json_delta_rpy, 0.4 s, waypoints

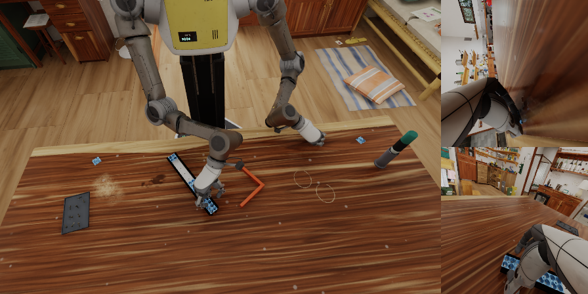R 669 -11 74, 27 15 -95, 49 -87 0, 23, tips 15 23 122, 17 78 124, 7 47 80, -11 43 71. L 397 499 13, -32 72 -62, -92 -39 2, 0, tips 18 -40 123, 19 -58 123, 7 -49 68, -11 -46 60. Base. Camera 975 4 869, -56 4 -83, 10 99 -2

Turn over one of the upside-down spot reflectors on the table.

{"right": {"position": {"x": 0.1, "y": 0.1, "z": -0.1}, "thumb": {"thumb_x": -0.4, "thumb_y": 0.7, "thumb_z": 0.0}, "index": {"index_x": 0.0, "index_y": 0.1, "index_z": 0.0}, "middle": {"middle_x": 0.0, "middle_y": 0.0, "middle_z": 0.1}, "ring": {"ring_x": 0.0, "ring_y": -0.1, "ring_z": -0.4}}, "left": {"position": {"x": 2.2, "y": -4.9, "z": -0.1}, "thumb": {"thumb_x": 0.0, "thumb_y": 1.0, "thumb_z": 0.0}, "index": {"index_x": 0.0, "index_y": -1.0, "index_z": 0.0}, "middle": {"middle_x": 0.0, "middle_y": -0.1, "middle_z": 0.0}, "ring": {"ring_x": 0.0, "ring_y": 0.3, "ring_z": 0.1}}}
